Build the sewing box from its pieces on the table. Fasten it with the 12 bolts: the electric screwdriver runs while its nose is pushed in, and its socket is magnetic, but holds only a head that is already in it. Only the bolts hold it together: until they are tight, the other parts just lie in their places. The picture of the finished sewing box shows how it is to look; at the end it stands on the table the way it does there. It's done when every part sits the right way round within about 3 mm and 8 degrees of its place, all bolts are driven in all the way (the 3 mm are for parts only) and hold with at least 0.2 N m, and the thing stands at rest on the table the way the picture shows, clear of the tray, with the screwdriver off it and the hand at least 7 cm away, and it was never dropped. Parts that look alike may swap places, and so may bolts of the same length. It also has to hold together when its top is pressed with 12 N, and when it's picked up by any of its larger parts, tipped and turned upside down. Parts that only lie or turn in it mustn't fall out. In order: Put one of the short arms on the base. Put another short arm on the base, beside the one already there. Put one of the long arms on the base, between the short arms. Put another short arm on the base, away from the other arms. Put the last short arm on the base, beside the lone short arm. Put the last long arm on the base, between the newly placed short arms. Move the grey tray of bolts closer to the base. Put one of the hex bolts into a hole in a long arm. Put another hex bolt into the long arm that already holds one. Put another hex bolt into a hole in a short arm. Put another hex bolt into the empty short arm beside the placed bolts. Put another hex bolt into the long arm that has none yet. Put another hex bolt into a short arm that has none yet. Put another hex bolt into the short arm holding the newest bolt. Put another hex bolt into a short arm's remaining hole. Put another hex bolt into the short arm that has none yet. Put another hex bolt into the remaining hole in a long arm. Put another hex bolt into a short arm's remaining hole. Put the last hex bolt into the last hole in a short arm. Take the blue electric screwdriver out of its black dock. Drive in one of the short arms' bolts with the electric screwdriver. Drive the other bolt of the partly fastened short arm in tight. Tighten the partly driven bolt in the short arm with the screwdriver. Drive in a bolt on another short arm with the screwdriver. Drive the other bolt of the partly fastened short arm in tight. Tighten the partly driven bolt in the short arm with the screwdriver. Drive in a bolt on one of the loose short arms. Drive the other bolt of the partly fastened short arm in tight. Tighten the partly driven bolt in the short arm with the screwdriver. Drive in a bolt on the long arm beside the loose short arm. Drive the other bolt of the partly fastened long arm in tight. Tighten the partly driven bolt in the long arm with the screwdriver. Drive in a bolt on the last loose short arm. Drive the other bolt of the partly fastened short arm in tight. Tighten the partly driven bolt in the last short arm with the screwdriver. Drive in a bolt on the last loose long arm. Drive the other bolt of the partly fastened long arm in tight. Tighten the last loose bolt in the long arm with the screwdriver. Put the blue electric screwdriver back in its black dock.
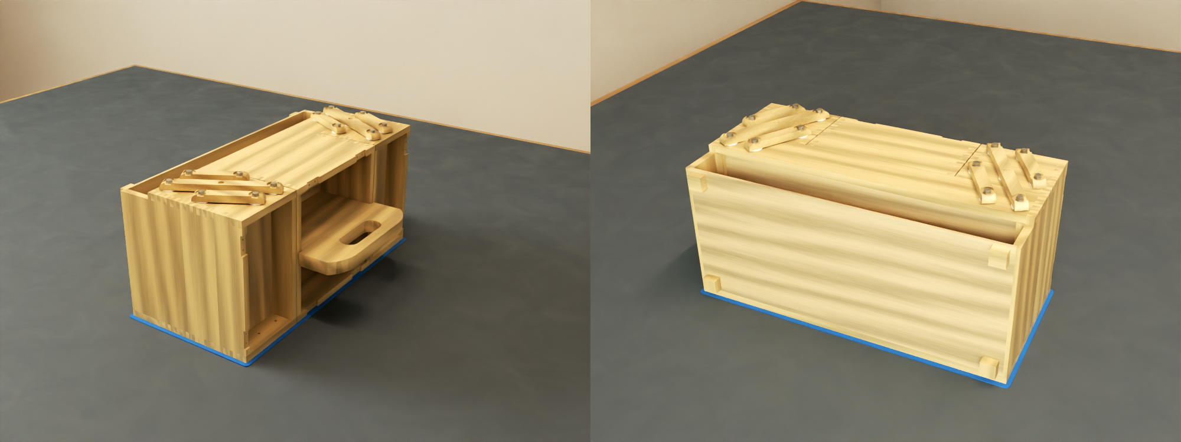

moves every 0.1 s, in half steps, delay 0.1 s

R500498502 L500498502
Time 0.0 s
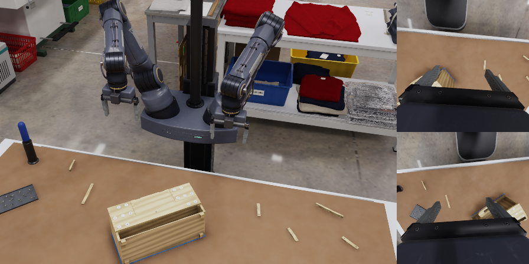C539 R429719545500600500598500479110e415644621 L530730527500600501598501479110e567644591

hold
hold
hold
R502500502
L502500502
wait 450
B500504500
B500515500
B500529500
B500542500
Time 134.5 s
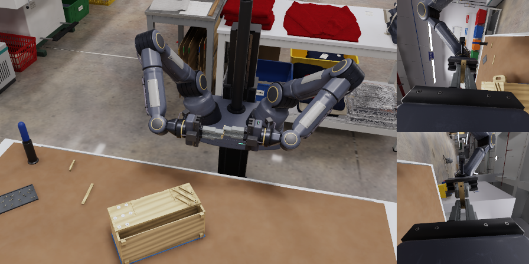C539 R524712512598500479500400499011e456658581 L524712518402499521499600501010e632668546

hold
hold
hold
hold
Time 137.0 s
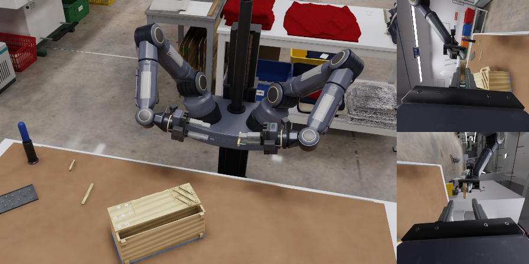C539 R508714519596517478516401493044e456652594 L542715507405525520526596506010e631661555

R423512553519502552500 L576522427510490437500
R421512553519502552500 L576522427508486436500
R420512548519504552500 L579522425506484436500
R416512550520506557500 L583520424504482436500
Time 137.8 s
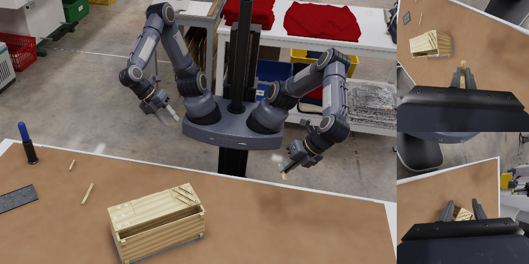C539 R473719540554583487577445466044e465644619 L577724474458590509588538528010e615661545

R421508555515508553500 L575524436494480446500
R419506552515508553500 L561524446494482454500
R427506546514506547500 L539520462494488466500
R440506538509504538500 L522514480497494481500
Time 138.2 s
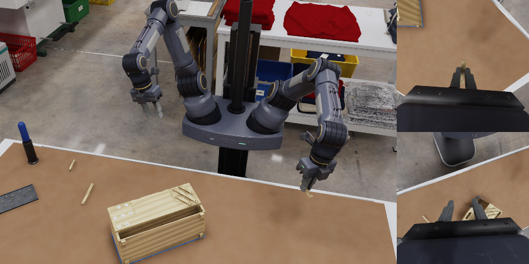C539 R456721551518598495588481457044e467644627 L591729461492600502591506540010e607665538

R458506527507504528500 L510506492498498491500
R479504516505502517500
R492502509502500509500
R497500504
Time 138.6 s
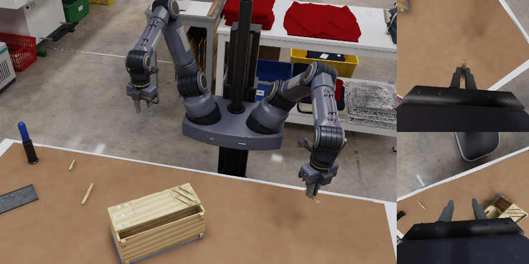C539 R448722556501600500589499454044e468644630 L593731459498600500591501542010e606666537

hold
L500500502
hold
hold
B501492492
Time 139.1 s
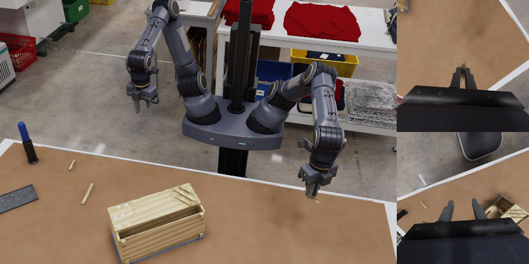C539 R448722556500600500589500455044e468644630 L593731459498600500591502542010e606666537

B503478476
B504463459
B505451447
B505446442
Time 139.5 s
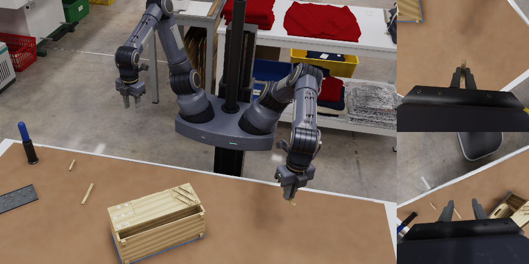C539 R428722568500600500584500445044e455644639 L561731456498600500595502532010e582666533

B504447443
B504454450
B503467463
B502483481
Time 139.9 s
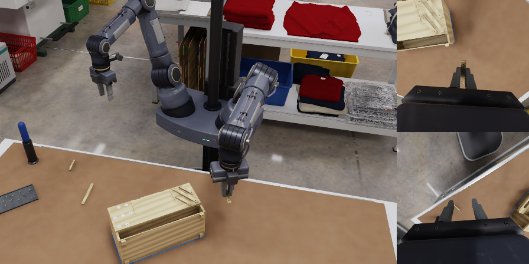C539 R401723589501600499575499434044e439644656 L517731459499600500598501518010e550666532

B503490488
B508482479
B513468462
B517456450
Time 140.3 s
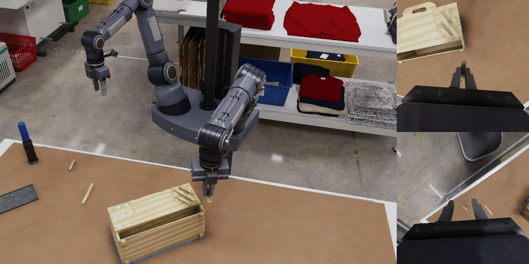C539 R392722597500600500571500429044e433644661 L500731460498600501599502511010e535666530

B519449442
B518450443
B516457450
B513468461
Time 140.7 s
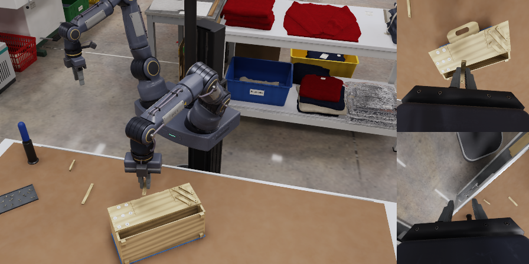C539 R365722622500600499558499419044e417644678 L449731468499600501600501495010e497666532

B507482478
hold
hold
hold
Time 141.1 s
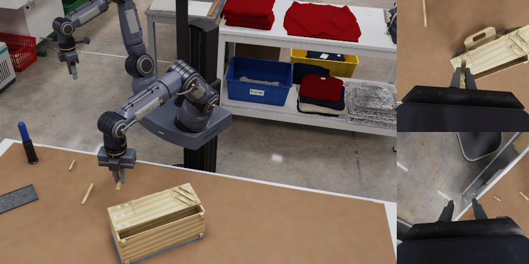C539 R361722628500600499555499416044e415644682 L438731471499600501600501491010e488666533

hold
hold
hold
hold
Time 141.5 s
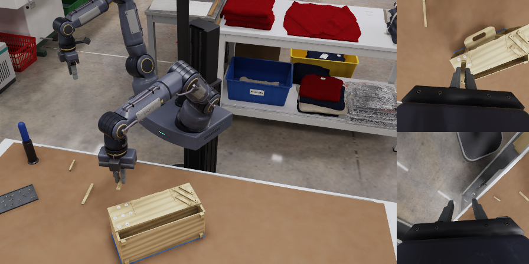C539 R361722628500600500555500416044e414644682 L438731471499600501600502491010e488666533

hold
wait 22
L500500500
L498502498
L495512493
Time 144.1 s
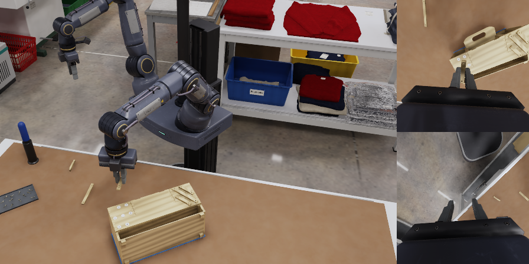C539 R361722628500600500555500416044e414644682 L438731471499600501600502491010e488666532

L490528486
L486548479
L482570474
L484578475
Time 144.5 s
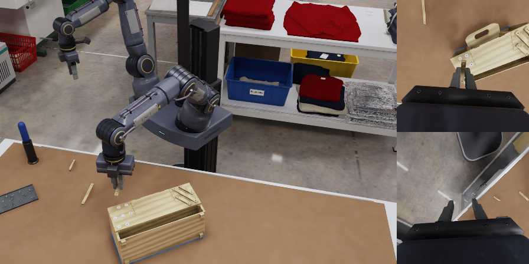C539 R361722627500600500555500416044e414644682 L435739467499600501600501491010e484673528

L491574482
L496556491
L498542498
L500524500
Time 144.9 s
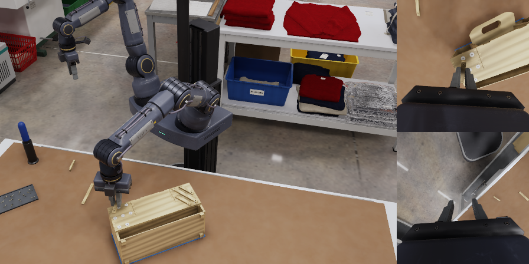C539 R361722627500600500555500416044e415644682 L433754464499600501600501491010e481679525

L502512502
hold
hold
L502498500
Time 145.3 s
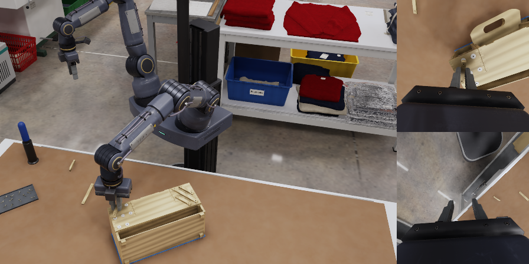C539 R361722628500600500555500416044e414644682 L433756464498600501600502491010e481679524

hold
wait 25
L502502502
L501506504498500500500
L501510504498500498500
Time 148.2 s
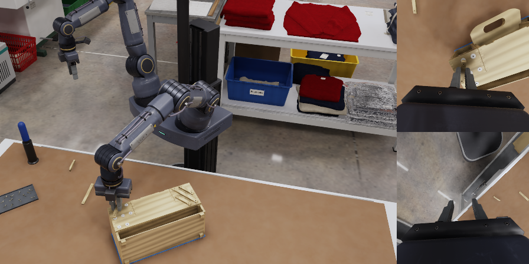C539 R361722627500600500555500416044e414644682 L433757464498600501600502491010e481679524

L501510506498502498500
L501512504
L502510502498500500500
L502508502
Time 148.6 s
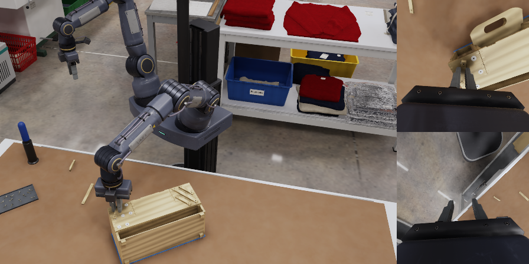C539 R361722627500600500555500416044e414644682 L433760464500600500600500491010e480679525

hold
L502502502
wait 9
L502502502500500500515
L502502502500500500507
hold
hold
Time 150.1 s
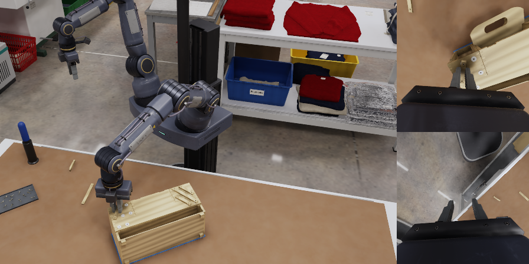C539 R361722627500600500555500416044e414644682 L433760465500600499600500491014e480679525

hold
hold
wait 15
R502500498500502500500 L502494500
R501502492500506500486 L502490500
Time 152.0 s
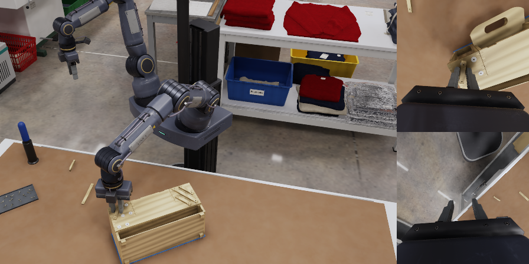C539 R361722627500600500555500416044e414644682 L433760465500600499600500491017e481679525

R503506474500518500500 L502480502
R504512456500530500500 L503466505500502500500
R505518438500544500500 L512450512500504500500
R505526426500556500500 L520440522500506500500
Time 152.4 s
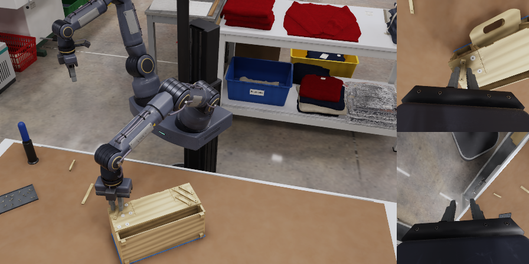C539 R361724620500600500540500408030e409644677 L434755465500600499599500490017e482676526

R507534416500564500500 L530434536500508500500
R506540414500566502500 L536436545502510500500
R506548414500566502500 L548438551502512500500
R505552420498566502500 L555446555500512500500
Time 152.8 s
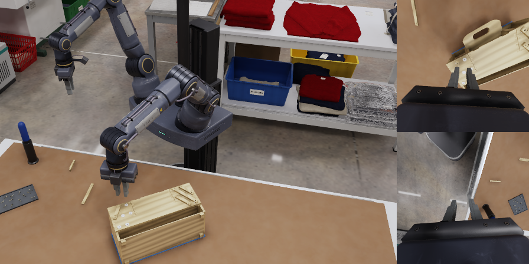C539 R362732602500600501495501400030e400645662 L440742473500600500599500483017e491664534

R504558423498568500500 L560450562500512498500
R505562426498568500500 L561454566502512498500
R505568428498566500500 L561462566502514498500
R504570434498566502500 L563468566502514500500
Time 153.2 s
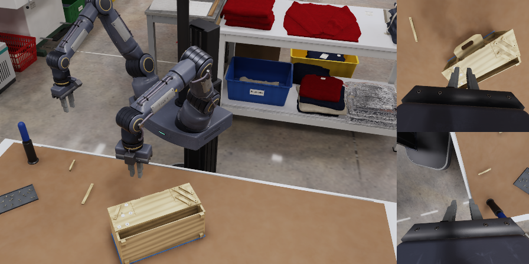C539 R363745586501600500449501414030e393650645 L453732485500600500597500474017e505653545

R501574441500566502500 L563472566502512500500
R502582443500568502500 L564472571502512500500
R503584452498566502500 L565476569502512498500
R503586460498566500500 L566478571500512498500
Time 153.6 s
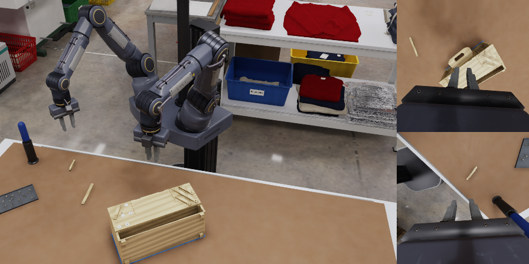C539 R363762573500600501415501448030e391657627 L466726499499600500594501465017e518646559

R502588468498566500500 L565482569500512498500
R501588474500562502500 L559486566502512500500
R499580482500552502500 L549490554502510500500
R498566487498538502500 L537494541502508500500
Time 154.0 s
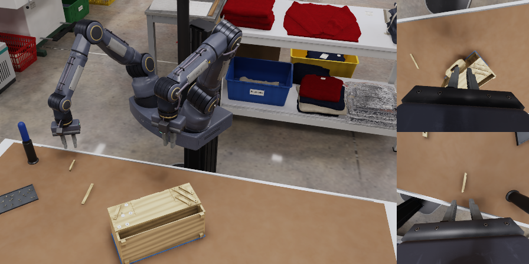C539 R364781566500600501400500491030e390667612 L479723513499600500590501457017e529644573

R499550494498524500500 L524496527
R500534498500510500500 L512496514500502498500
R500518500 L505498505
R502508500
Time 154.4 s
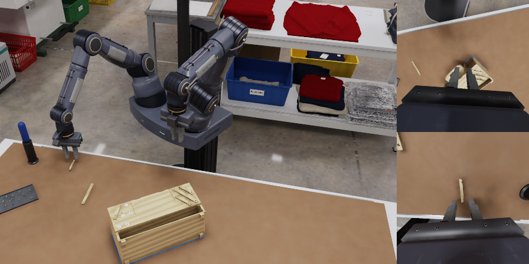C539 R363790564500600500400500507030e390672608 L483722517500600501589501455017e532644576

L502498502
hold
hold
hold
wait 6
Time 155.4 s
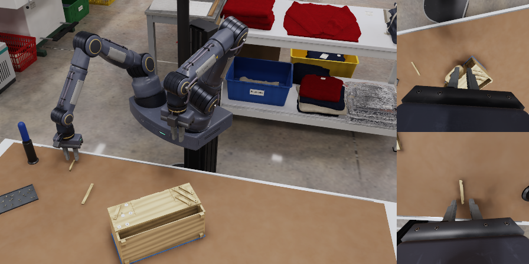C539 R364791564500600500400500506030e390672607 L484722517500600501589500455017e532644576

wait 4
R500500502500502500500
R500502500
R500508500
R502514498498500500500
R502518498
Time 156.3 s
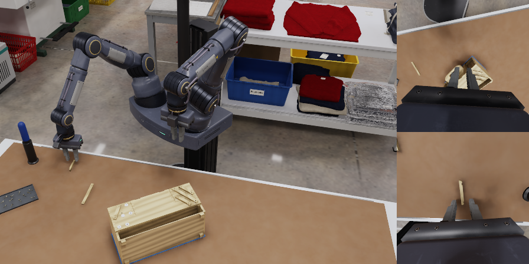C539 R364793564500600500400500507030e389673606 L484722517500600501589500455017e532644576

R500518500
R500514500
R502508502
R502504502e494504501
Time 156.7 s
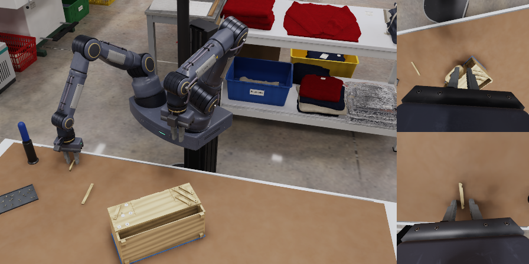C539 R364796563500600500400500507030e389675605 L484722517500600501589500455017e532644576

hold
hold
hold
R500498502500500500470
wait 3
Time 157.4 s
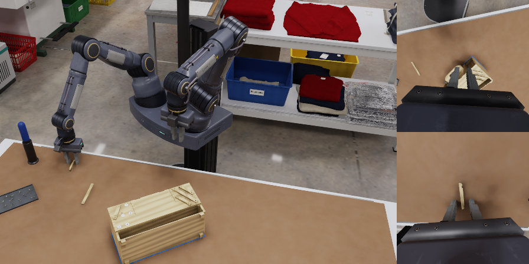C539 R364796563500600500400500507030e388676605 L484722517500600501589500455017e532644576

hold
hold
hold
hold
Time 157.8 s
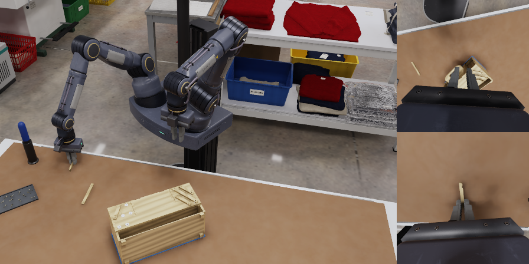C539 R364796563500600500400500507007e388676605 L484722517500600501589500455017e532644576

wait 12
R502496502 L497496504
R502492502 L493492505502502502513
R502480500498498500500 L478482510505504507500
R502466500498492500500 L463474516508504512500
R504450499494480497500 L441464522514506515500
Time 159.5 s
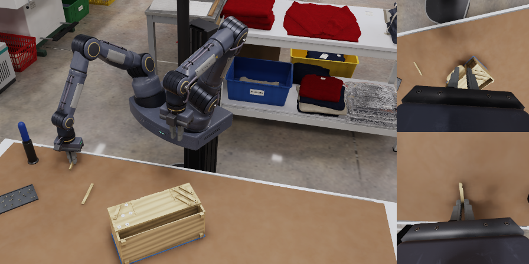C539 R364794563501600499400501506007e388673607 L480720518497600503588504453023e531644575

R507442495491468492500 L426458527515508519500
R509436496490456490500 L411460531516510521500
R511434496485448491500 L405468531518510524500
R511432496481442491500 L400476535518508524500
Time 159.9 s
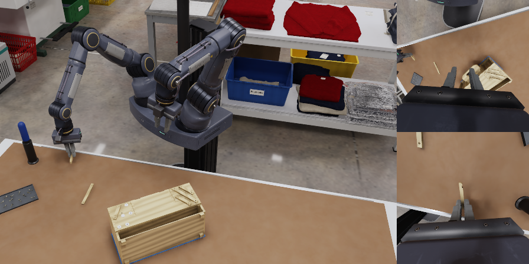C539 R365781562506600493402505480007e385666618 L464712524484598515583522449030e527644570

R511434494481440491500 L397482538518508526500
R513434494479440492500 L397486538516508525500
R517434495479442494500e477490557 L402490535516508525500
R519434495476442496500 L402494535516508525500
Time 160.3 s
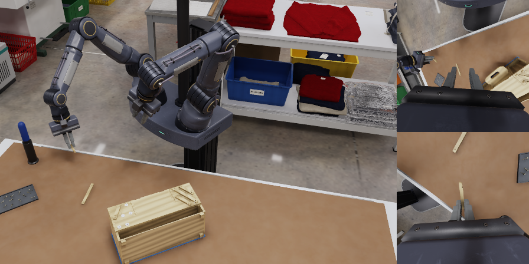C539 R368767561517597484421503439007e381663630 L442708531469591529575542449030e520645563

R520436493474444497500 L407500532516508525500
R522434490472442497500 L405508531515508527500
R526436489472442499500 L407514530513508527500
R527438487471444501500 L419520530512506523500
